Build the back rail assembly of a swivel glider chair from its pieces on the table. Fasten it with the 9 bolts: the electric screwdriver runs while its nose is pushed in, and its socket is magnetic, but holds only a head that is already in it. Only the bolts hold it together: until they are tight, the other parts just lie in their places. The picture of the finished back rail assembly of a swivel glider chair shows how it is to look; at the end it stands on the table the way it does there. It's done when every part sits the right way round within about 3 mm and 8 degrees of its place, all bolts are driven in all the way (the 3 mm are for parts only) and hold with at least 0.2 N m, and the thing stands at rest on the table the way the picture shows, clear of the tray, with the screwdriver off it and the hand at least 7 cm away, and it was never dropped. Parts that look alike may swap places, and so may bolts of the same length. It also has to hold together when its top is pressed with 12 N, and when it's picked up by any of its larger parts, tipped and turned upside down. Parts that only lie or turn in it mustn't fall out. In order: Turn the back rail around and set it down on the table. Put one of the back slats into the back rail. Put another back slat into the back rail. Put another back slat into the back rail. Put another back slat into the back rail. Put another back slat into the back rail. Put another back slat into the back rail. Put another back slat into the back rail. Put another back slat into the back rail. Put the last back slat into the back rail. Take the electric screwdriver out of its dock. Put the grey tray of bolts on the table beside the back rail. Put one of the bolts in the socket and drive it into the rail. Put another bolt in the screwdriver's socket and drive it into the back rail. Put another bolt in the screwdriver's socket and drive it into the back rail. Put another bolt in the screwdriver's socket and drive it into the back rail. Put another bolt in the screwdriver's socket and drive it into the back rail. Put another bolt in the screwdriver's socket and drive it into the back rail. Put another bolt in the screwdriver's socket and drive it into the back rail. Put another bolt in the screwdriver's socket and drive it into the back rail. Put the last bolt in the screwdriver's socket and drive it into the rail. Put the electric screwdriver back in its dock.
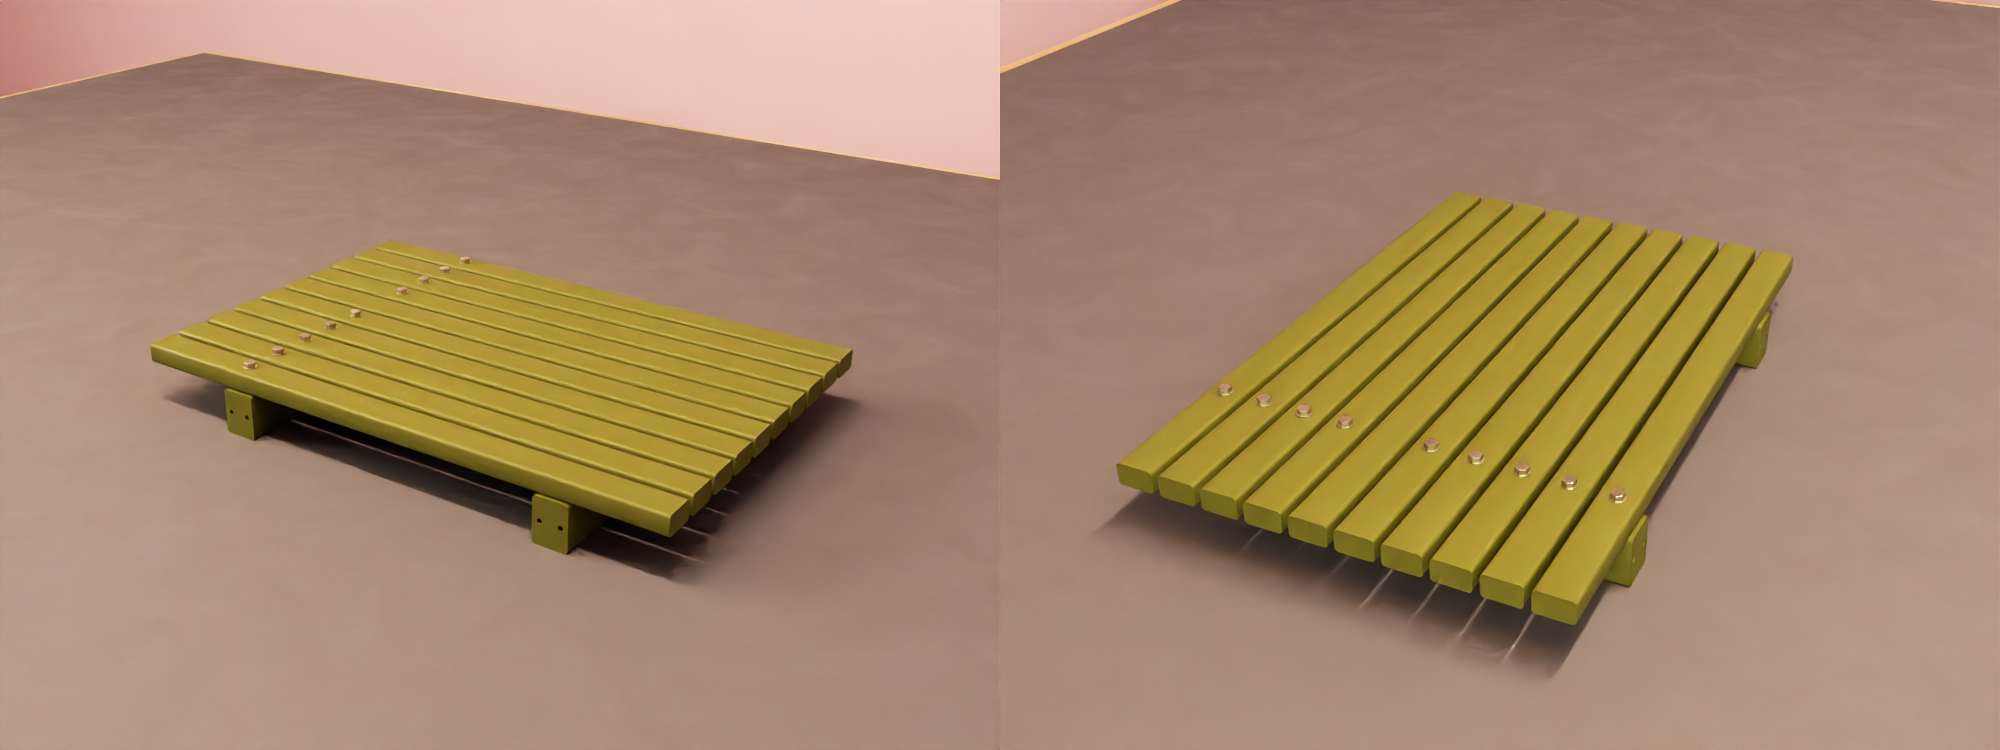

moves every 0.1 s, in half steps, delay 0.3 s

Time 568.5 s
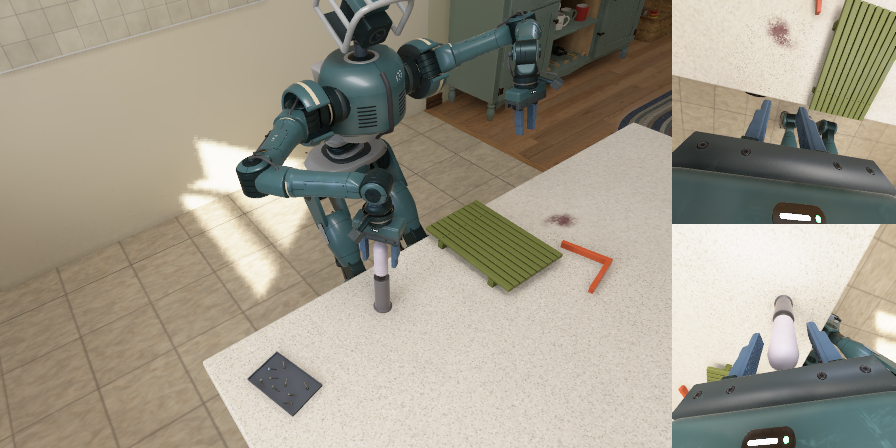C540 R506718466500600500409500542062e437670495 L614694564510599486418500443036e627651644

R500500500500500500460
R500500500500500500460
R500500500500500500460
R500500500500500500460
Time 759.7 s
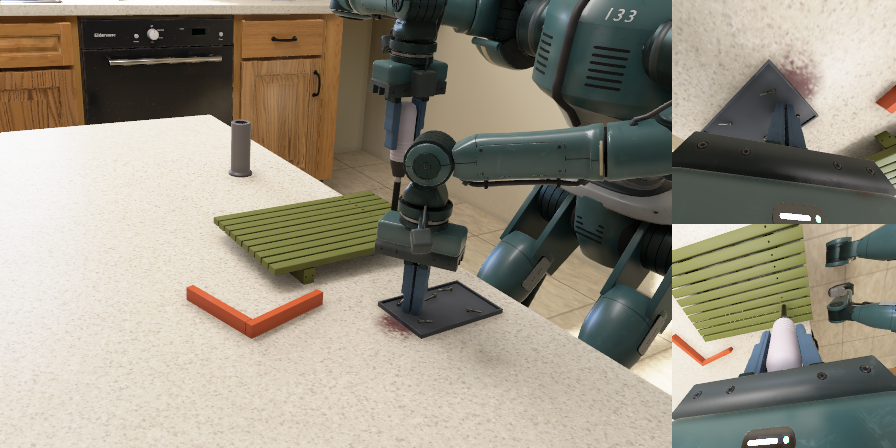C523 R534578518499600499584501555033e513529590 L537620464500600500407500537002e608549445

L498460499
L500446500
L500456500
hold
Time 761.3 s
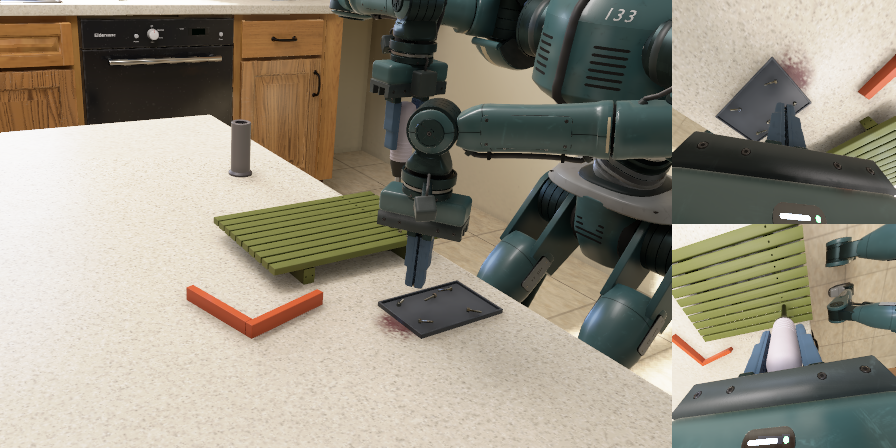C523 R534578518499600499584501555033e513529590 L537610464500600500407500537002e609544444

hold
hold
hold
hold
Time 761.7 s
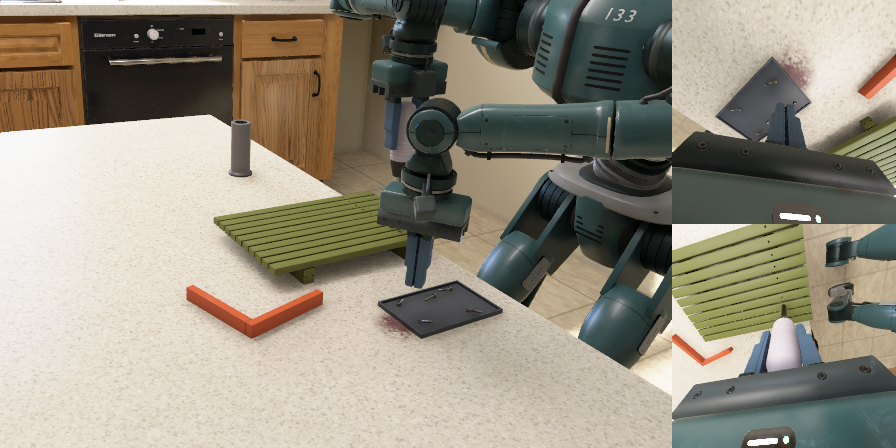C523 R534578518499600499584501555033e513529590 L537610464500600500407500537002e609544444

hold
hold
hold
hold
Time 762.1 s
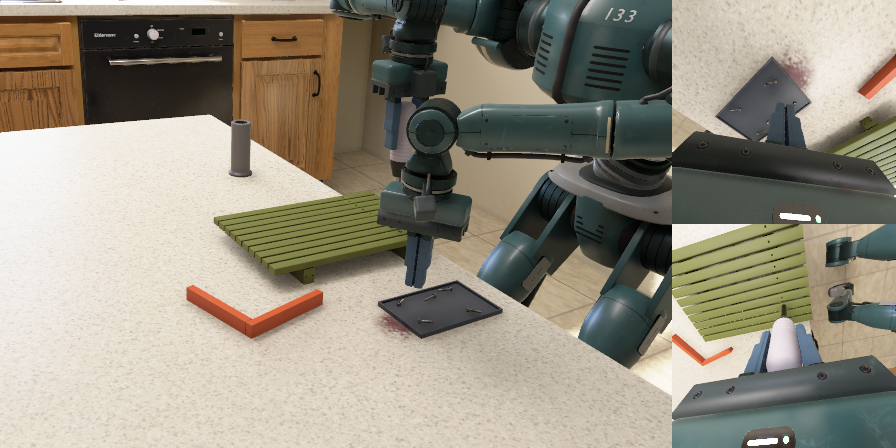C523 R534578518499600499584501555033e513529590 L537610464500600500407500537002e609544444

hold
hold
hold
hold
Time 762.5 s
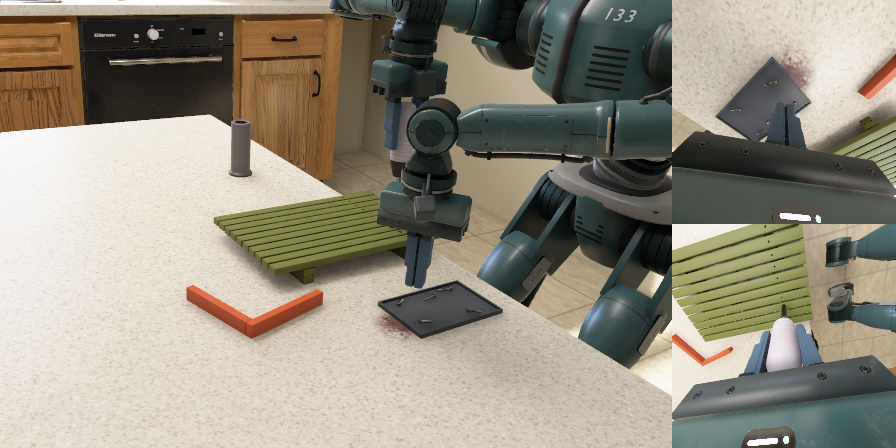C523 R534578518499600499584501555033e513529590 L537610464500600500407500537002e609544444

hold
hold
hold
hold
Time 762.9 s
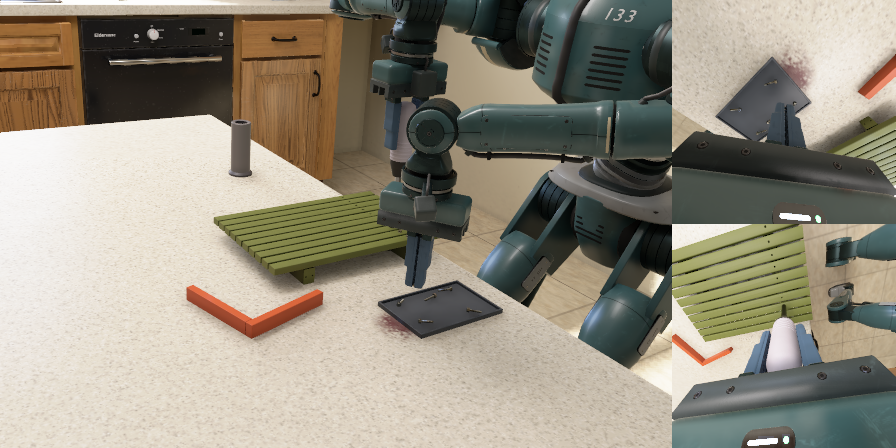C523 R534578518499600499584501555033e513529590 L537610464500600500407500537002e609544444

hold
hold
hold
hold
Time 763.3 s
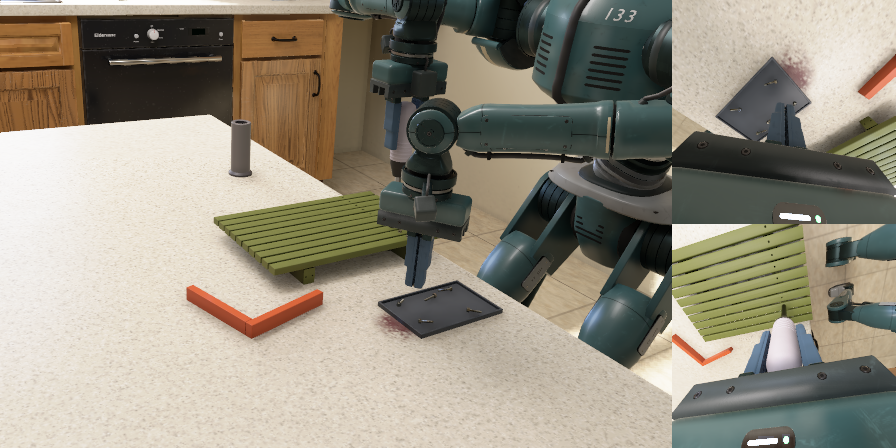C523 R534578518499600499584501555033e513529590 L537610464500600500407500537002e609544444

hold
hold
hold
hold
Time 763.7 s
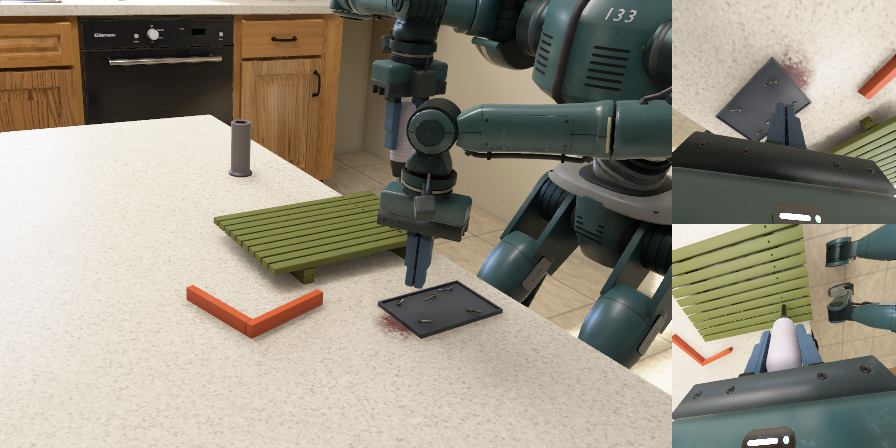C523 R534578518499600499584501555033e513529590 L537610464500600500407500537002e609544444

hold
hold
hold
hold
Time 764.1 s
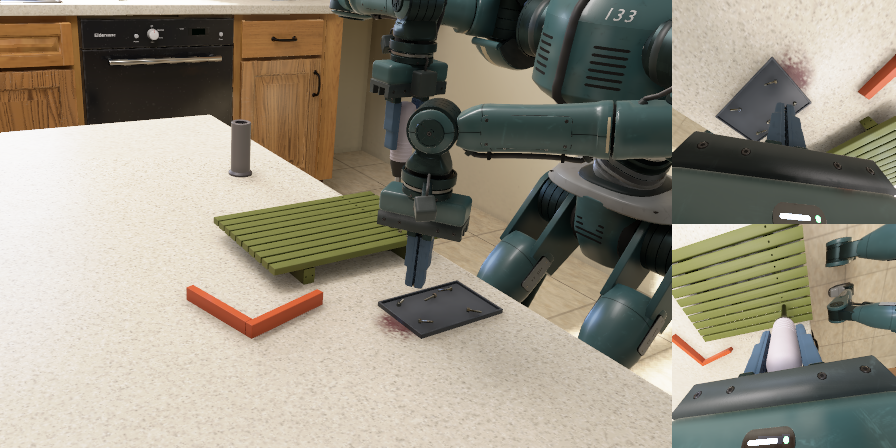C523 R534578518499600499584501555033e513529590 L537610464500600500407500537002e609544444

hold
hold
hold
hold
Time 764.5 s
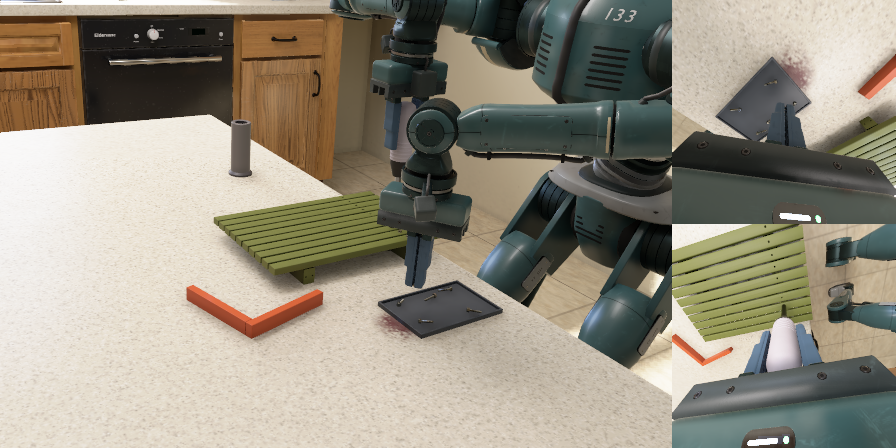C523 R534578518499600499584501555033e513529590 L537610464500600500407500537002e609544444

hold
hold
hold
hold
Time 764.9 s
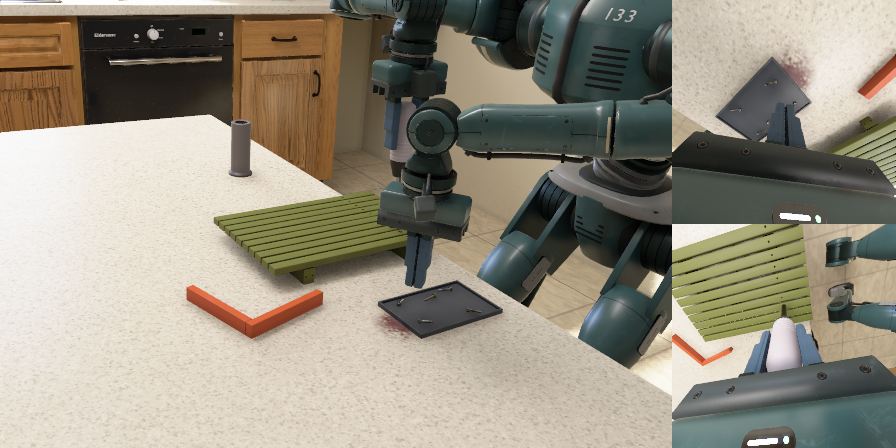C523 R534578518499600499584501555033e513529590 L537610464500600500407500537002e609544444

hold
hold
hold
hold
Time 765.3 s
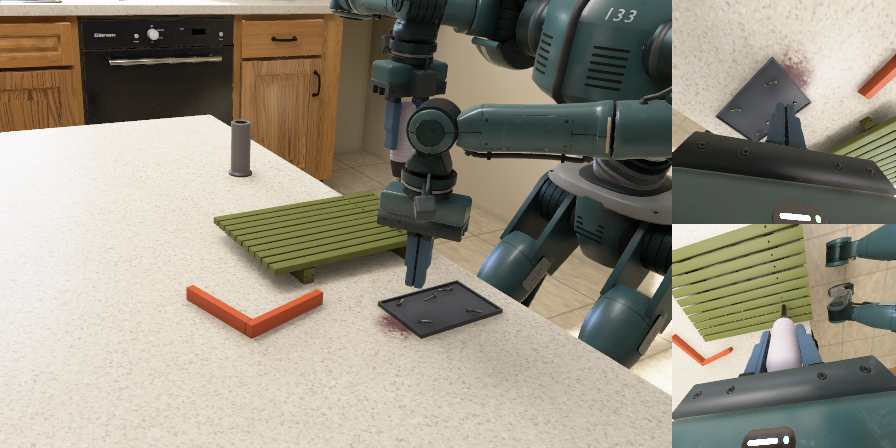C523 R534578518499600499584501555033e513529590 L537610464500600500407500537002e609544444

hold
R500508500 L500500503502498501500
R500506500 L498500509509492505500
R500502500 L495498519518486509500
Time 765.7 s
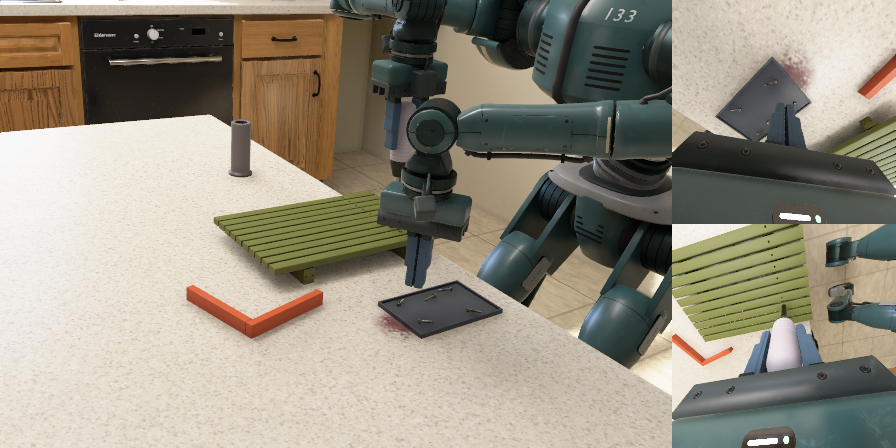C523 R534578518499600499584501555033e513529590 L537610464500600500407500537002e609544444

R500500500 L493496531532478515500
R499498502 L493494541542470521500
R499496502 L494492546548466520500
R500496500 L494490549552468518500
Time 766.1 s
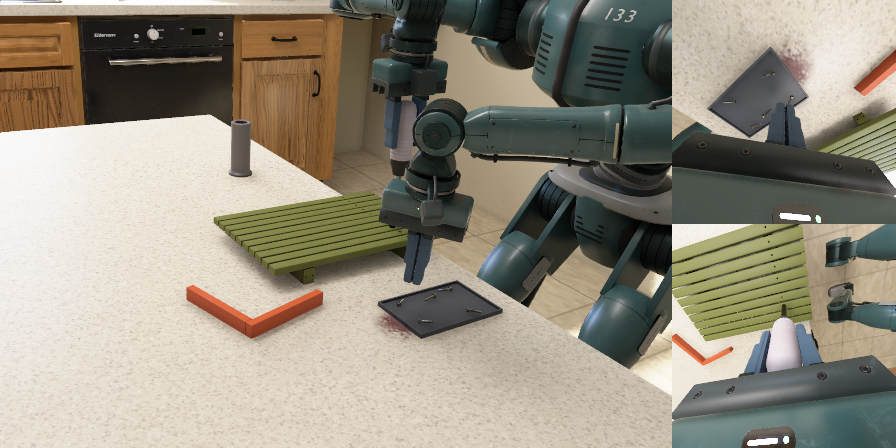C523 R534578518500600499584501555033e513529590 L536609467494599510405492530002e611545443

R502492501 L494490549556468517500
R502490501 L495488547557470512500
R500488500 L495484547557474509500
R500486500 L494484546559474509500
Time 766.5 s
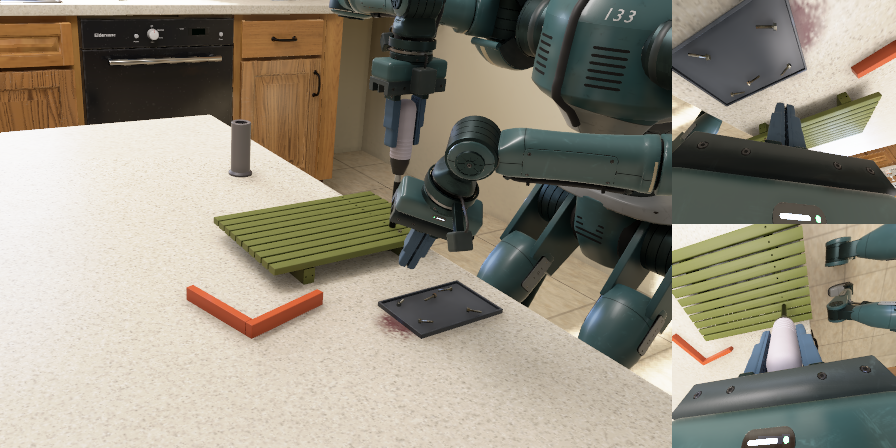C523 R534577518500600499584501555033e513529590 L535608477474587542404472498002e621553439

R500476500 L493484543561478507500
R501460498 L496482543560482505500
R498440493 L496482543562484503500
R497424485 L495484542560486502500
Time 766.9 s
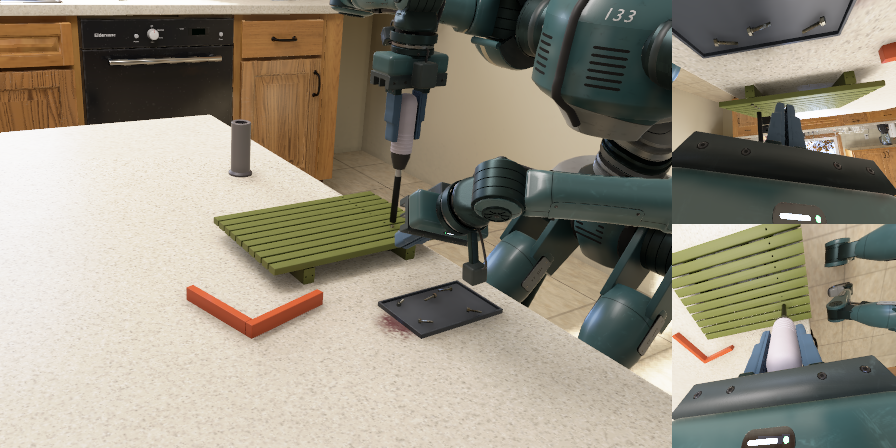C523 R534575518500600499584501555033e513528590 L534604488457559568410474466002e631563439

R493416474 L493484541551490500500
R489428463e522446466 L490484538537496502500
R486456450e524454460 L487484533523498500500
R487486449 L488484524
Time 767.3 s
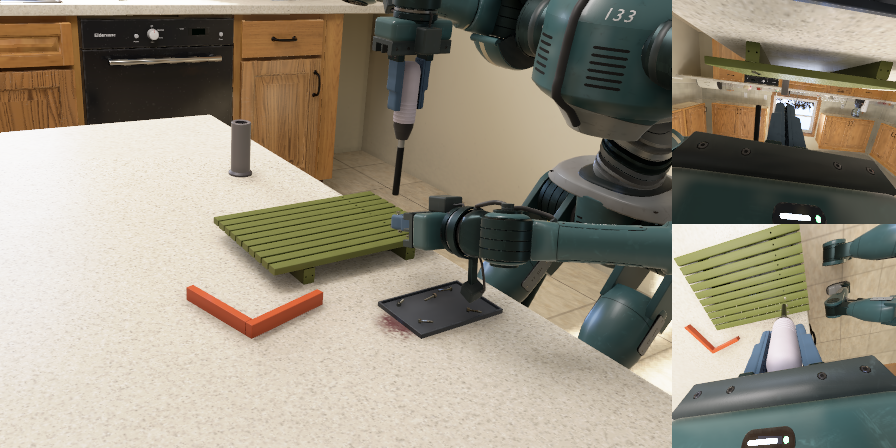C523 R533561515500600499584501555033e515522588 L532600497447524581415493447002e636577444

R489510463 L492488514503500500500
R492516478 L497492507
R496510492
R500502497
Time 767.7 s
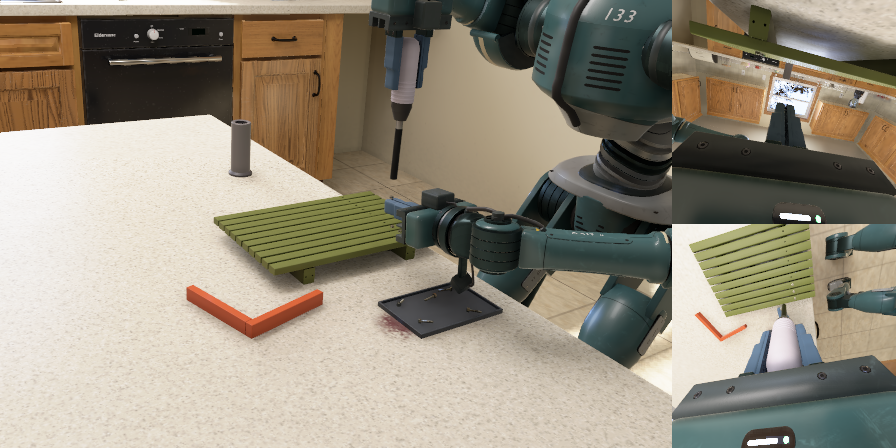C523 R531553505500600500584500555033e519514579 L530597503446512583416500445002e634583448

L500498500
hold
hold
hold
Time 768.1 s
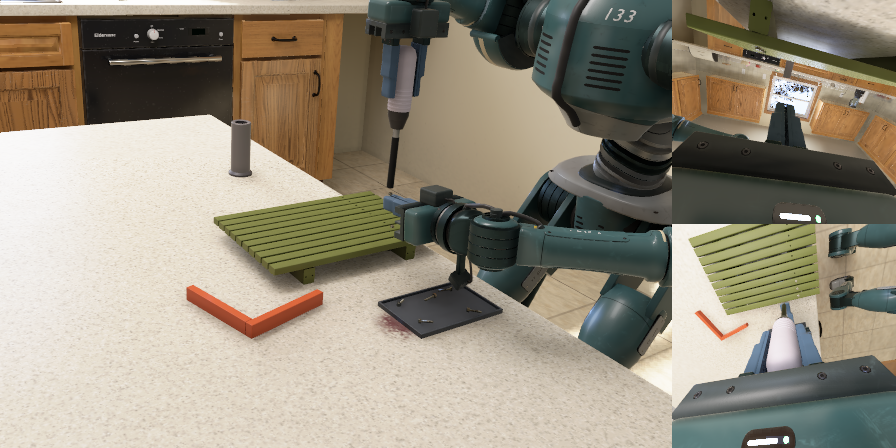C523 R530555503500600499584501555033e520515577 L530596504446511583416501445002e634583448

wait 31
L500498500
L499496502
L499494502
L502492501
L502492501
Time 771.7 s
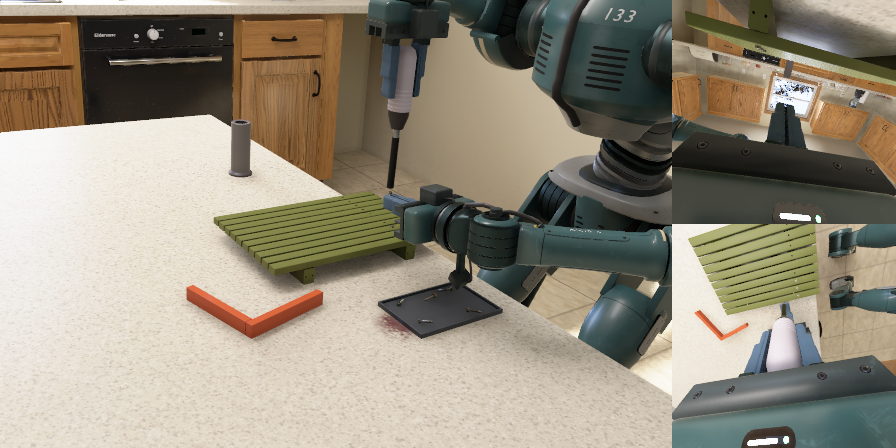C523 R530555503500600499584501555033e520515577 L529595503446512583416501446002e634582448

L500494500
L500496500
L500494500
L500492500
